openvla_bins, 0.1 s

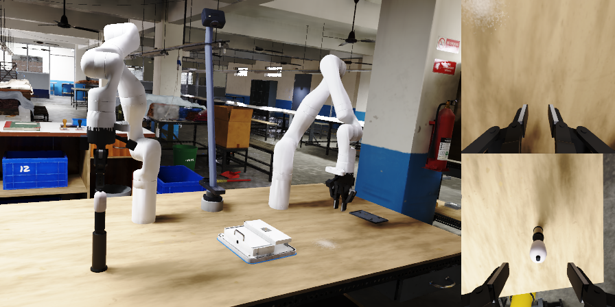R -363 70 1038, -8 98 17, 31 19 -93, 84. L 467 218 1591, -8 98 16, -54 -18 82, 32. Camera 551, 8 -98 -18

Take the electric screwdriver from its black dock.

128 128 128 128 128 128 251 136 128 136 127 139 129 89
